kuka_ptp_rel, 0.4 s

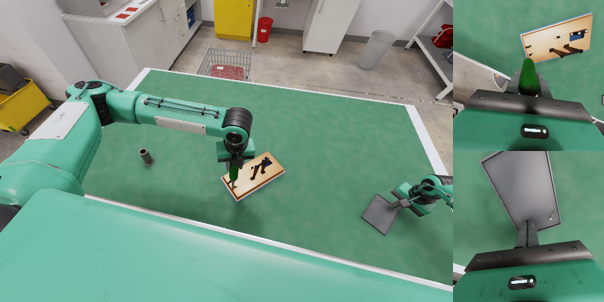R joints 56 65 -92 71 -93 53 -127, 525 -587 15, 0 0 -100, 71 70 0, 2. L joints 73 30 -92 118 71 -88 109, 448 66 220, 3 1 -100, 35 -94 0, 33. Torso joints 753. Base. Camera 126 15 773, 56 14 -82, 23 -97 0

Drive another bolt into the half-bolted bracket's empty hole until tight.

R: GRIP(0.0)
L: GRIP(23.5)
